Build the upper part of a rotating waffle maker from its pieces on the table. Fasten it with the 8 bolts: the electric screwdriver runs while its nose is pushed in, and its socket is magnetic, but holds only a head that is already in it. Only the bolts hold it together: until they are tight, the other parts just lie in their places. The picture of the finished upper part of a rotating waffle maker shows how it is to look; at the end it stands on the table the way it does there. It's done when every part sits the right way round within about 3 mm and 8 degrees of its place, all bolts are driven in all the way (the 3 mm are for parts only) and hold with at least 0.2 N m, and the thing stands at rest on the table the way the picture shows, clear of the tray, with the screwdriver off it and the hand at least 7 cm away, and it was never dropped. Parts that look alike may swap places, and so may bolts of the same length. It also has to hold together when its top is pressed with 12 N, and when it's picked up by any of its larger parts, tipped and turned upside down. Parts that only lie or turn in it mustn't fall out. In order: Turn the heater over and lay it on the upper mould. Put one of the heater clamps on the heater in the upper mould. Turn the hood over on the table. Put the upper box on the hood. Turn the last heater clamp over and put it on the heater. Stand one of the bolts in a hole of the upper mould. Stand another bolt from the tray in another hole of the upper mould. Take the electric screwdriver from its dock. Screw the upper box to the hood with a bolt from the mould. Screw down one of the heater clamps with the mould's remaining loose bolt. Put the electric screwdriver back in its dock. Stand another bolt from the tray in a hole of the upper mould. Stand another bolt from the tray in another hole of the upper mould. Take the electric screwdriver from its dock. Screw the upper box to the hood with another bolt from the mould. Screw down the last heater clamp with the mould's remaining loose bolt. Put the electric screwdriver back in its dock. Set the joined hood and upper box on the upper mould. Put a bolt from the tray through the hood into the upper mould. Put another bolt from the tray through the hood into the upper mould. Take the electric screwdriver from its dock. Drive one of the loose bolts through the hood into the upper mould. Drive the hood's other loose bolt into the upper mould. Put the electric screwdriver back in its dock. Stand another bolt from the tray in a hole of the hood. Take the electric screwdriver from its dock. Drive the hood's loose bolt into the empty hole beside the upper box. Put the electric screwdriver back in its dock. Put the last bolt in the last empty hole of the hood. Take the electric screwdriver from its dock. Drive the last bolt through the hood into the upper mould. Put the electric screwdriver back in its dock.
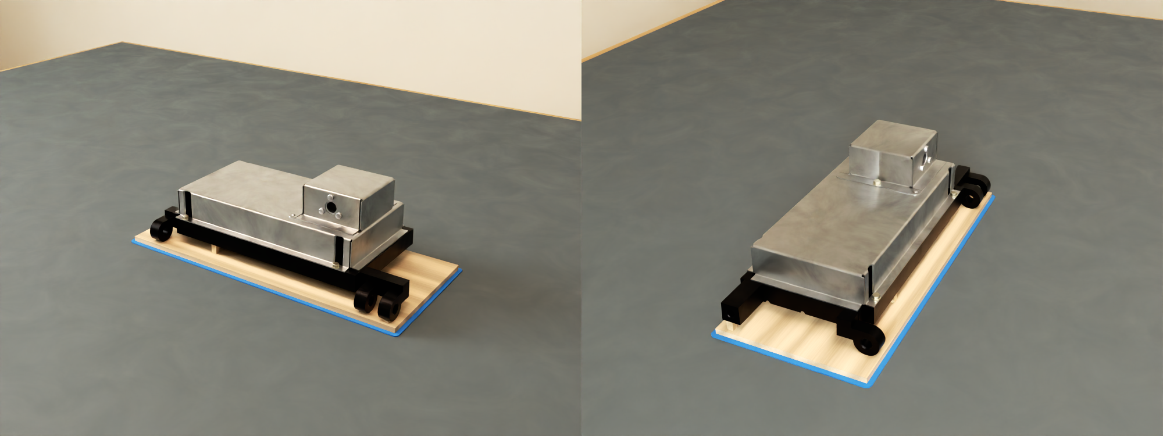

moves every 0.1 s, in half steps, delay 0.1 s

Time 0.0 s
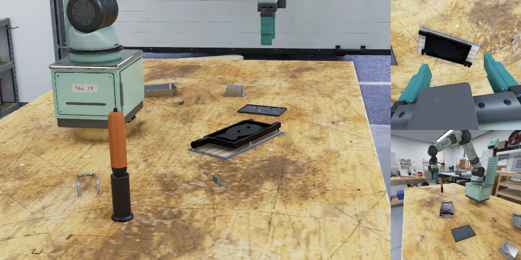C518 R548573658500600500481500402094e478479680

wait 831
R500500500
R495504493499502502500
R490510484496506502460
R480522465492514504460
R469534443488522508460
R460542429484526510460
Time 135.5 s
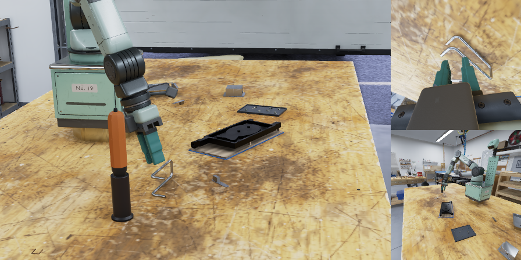C518 R476629582523597492452519586022e432504619

R508496491513528521500
R506498492512528523500e560506508
R506500492511530525500
R506498492509530523500
R508498491508528522500
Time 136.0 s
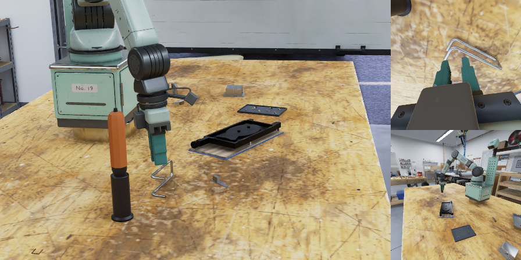C518 R478628580502600499475501597022e449505622

R508498491507528524500
R508500491505530525500
R508500491505530525500
R508500491504528524500
R508500491502528525500
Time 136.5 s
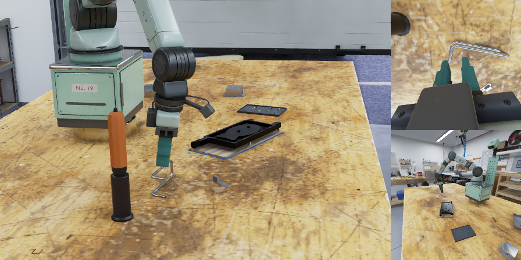C518 R480628577479598508505493600022e463512623

R506502492501528527500
R506504492500528526500
R508504491498526527500
R505506491497524526500
R501514496498520522500
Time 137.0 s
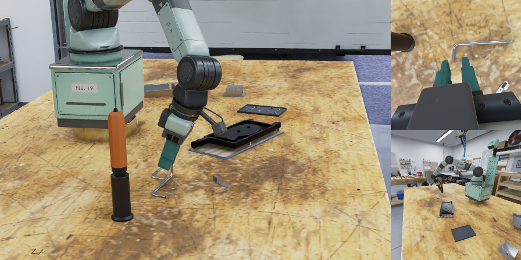C518 R482629575460590515530498595022e474525624

R496520499499514514500
R492522501499508507500
R492516501
R496508499499500502500
hold
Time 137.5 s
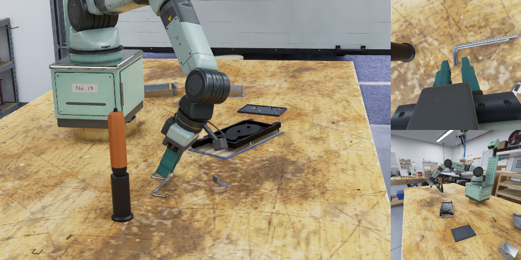C518 R480633575456588516535500594022e477531623

hold
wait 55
R500502500
R498504499
R496506499500502500500
R494508501
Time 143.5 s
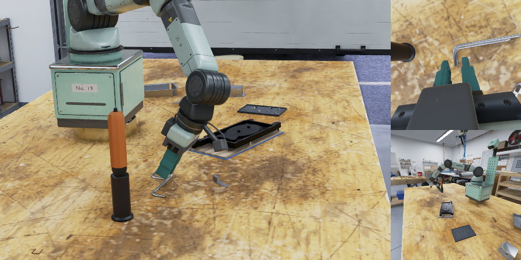C518 R480634575456588516535500594022e477532623

R496510502
R496510502
R496510502
R495510503
R495510503
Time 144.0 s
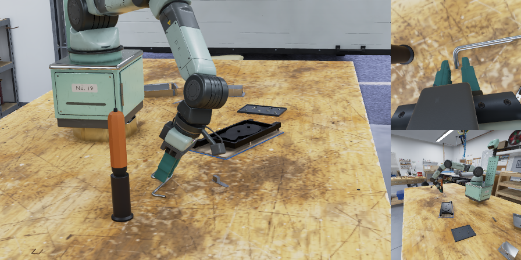C518 R479636575456588517536500593022e477533622

R494508501
R494506501
R496506502
R496506502
R497506500
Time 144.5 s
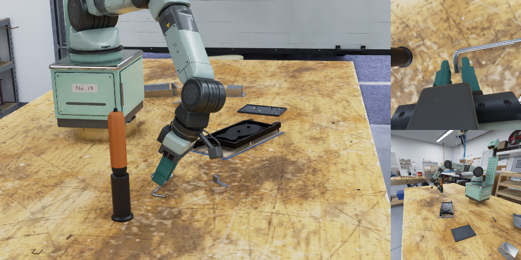C518 R478638576456588517535500593022e477533622

hold
hold
R500500500500500500478
hold
hold
hold
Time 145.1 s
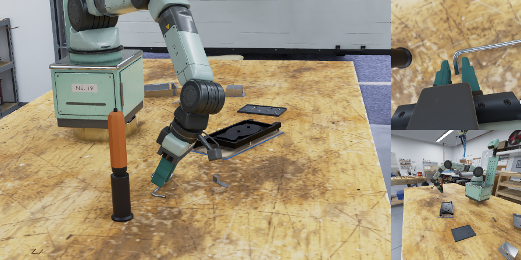C518 R478638576456588517536500593008e476534622

hold
hold
hold
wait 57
R500498500
R500494500
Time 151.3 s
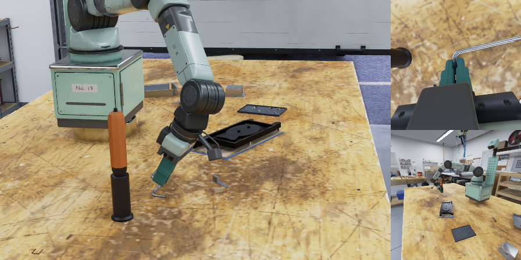C518 R478638576456588517536500593007e476534622

R505486504498500496500e492480501
R512478507498500490500
R523476516494500482500
R535476526490500474500
R545478537488502467500
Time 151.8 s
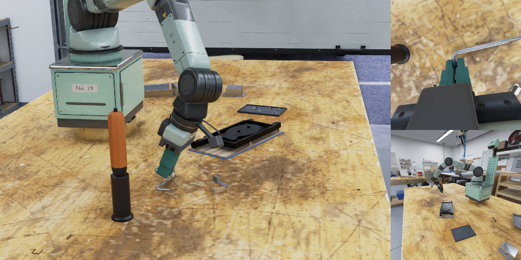C518 R482633579467594512535500593007e474522624

R548482539490502465500
R551486542488502464500
R551490542488500464500
R551492542486500463500
R551494539488500464500
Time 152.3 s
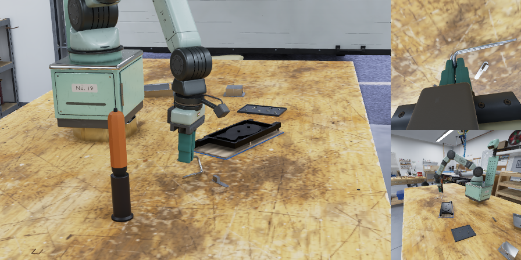C518 R495630590498600501536500593007e468506630

R554496542489502463500
R554498544489502463500
R553500543488500461500
R552502540486500463500
R554504539489500463500
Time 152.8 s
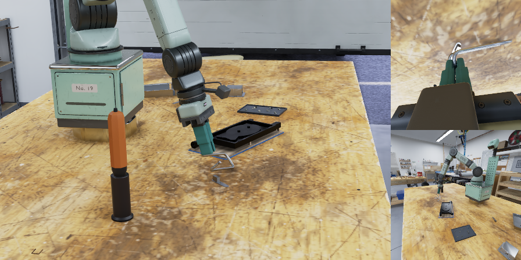C518 R511630602534593488537499593007e459502628

R554504539489500463500
R552504540489500463500e468538461
R554506542488500461500
R555510543488500461500
R554512542489500463500
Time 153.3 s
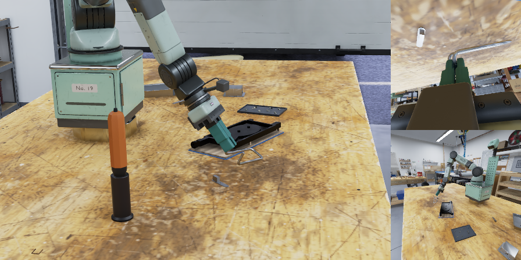C518 R525632612563575478536497593007e452513618

R552516540489500463500
R549520538488500461500
R545524537488500464500
R536528529490500471500
R523530519494500479500e512580489
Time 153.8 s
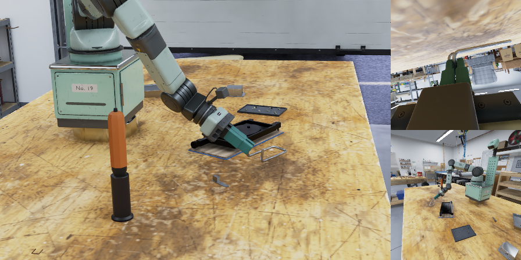C518 R536637620580553472535496593007e452537610

R512526510497500487500
R505518507498500493500
hold
hold
hold
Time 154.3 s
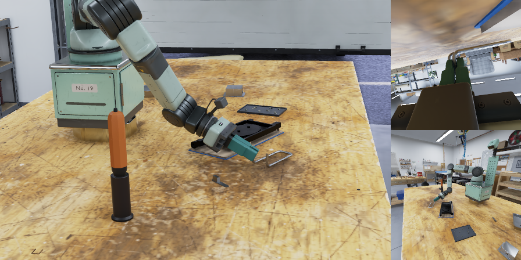C518 R537640622583547471535495593007e454545609

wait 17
Re490508497
hold
Re488508495
hold
hold
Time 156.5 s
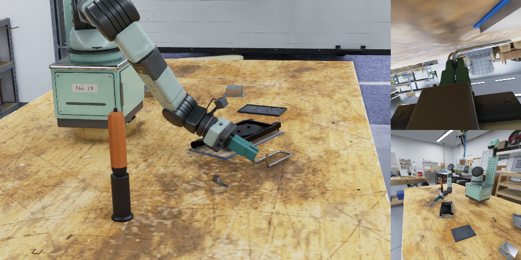C518 R537641622583547471535495593007e452547608

hold
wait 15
R500502500
R500504500
R500506500
R500504500
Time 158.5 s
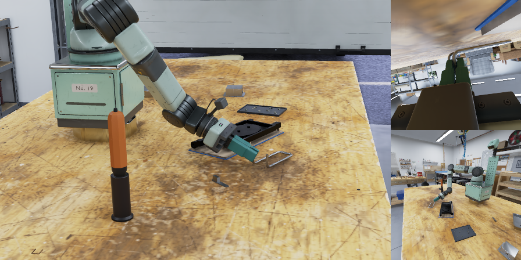C518 R537641622583547471535495593007e452547608

R500504500
R498506499
hold
R500500500
hold
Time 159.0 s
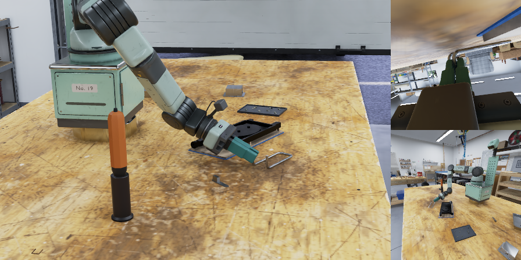C518 R537642622583547471535495593007e451548608

hold
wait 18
R498500499500500500515
hold
hold
hold
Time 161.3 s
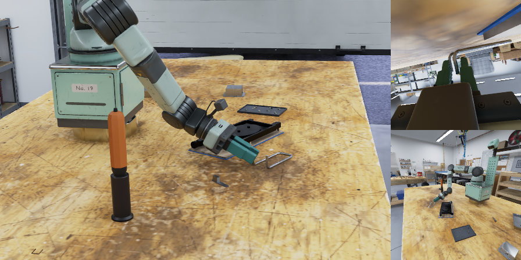C518 R537642621583547471535495593022e451548608

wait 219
R496498502
R489494504
R482488506499498504500
R481484508496496507500
R485478506493494515500
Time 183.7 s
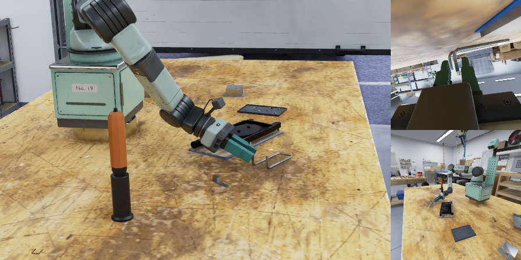C518 R535640622583548471534496594022e450544608

R492476506489490522540
R502474504487486528540
R507474504486484530540
R510474503487482531528
R512476505487480531500
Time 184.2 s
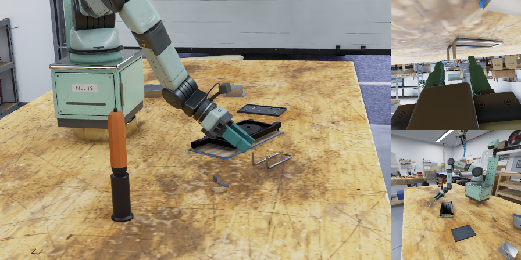C518 R534634624574563475523513597057e460523617

R515480504487480531500
R516482506487478531500
R518484507490478531500
R519488508490478531500
R522492511491476529500
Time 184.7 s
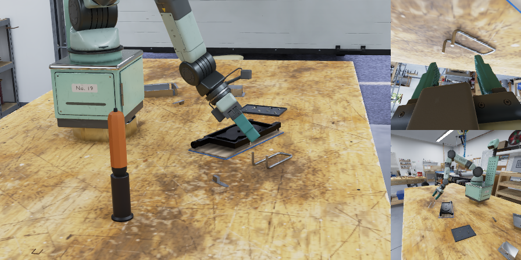C518 R538629625558579480498526597064e473507633

R522498511493476528500
R522502511494476529500
R524506509494474529500
R519512508496474527500
R516518508497474529500
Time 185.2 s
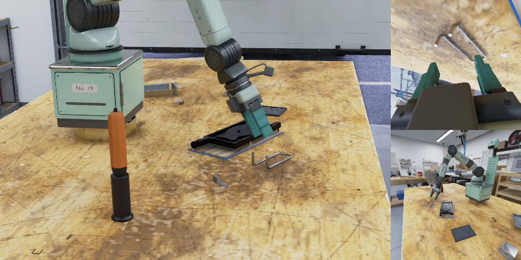C518 R545630628538592487466526590064e487504649

R515520507498474527500
R516520506498472527500
R512524505500472526500
R509524505502472525500
R506526502504472527500e521540497
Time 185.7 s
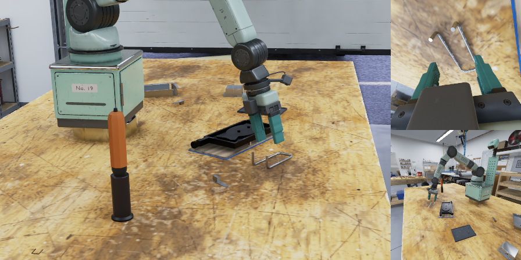C518 R548635629519598494442516580064e497511656

R506526502504472524500
R504530501505476519500
R503534503503480515500
R502532501502488510500
R502524501502494504500
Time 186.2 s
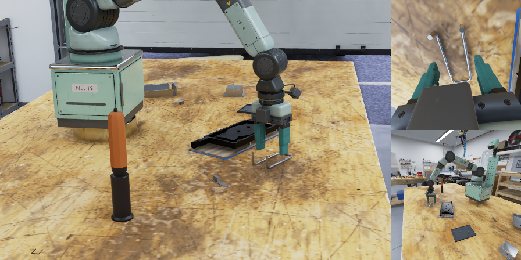C518 R549643630501600499425501566064e502522654

R501514498
hold
hold
hold
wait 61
R500504500
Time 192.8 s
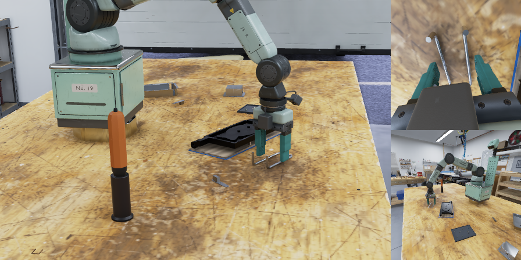C518 R549645630501600500424500565064e502524654

R500506500502500501500
R500510500
R500510500
R500508500
R501506498
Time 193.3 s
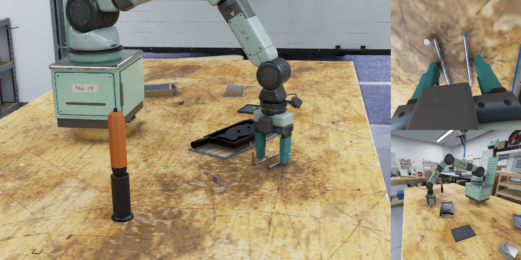C518 R549647630500600501424500565064e503526653

hold
R500504500
hold
R499502502500500500460
R500500500500500500460
